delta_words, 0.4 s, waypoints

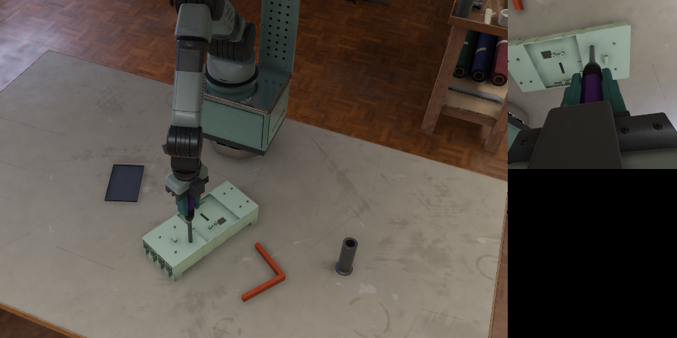R -117 1130 966, 0 100 1, -70 0 -71, 27. Camera 1347, 3 72 70, 100 -4 0

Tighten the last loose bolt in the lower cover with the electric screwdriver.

R down 4 tipaway 0 close 27
